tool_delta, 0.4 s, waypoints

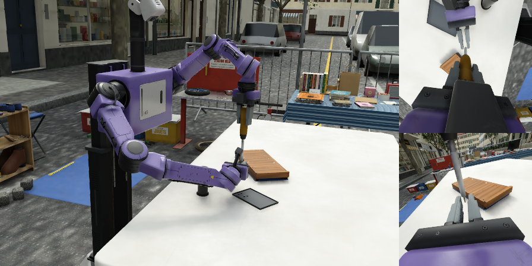R 184 543 1449, 33 7 94, 94 0 -33, 16. L 187 367 1457, 0 100 0, -79 0 61, 30. Base. Camera 1392, 1 28 96, 100 -3 0

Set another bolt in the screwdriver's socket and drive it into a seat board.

R500499497500500500501 L500500498500500501470 B500500500
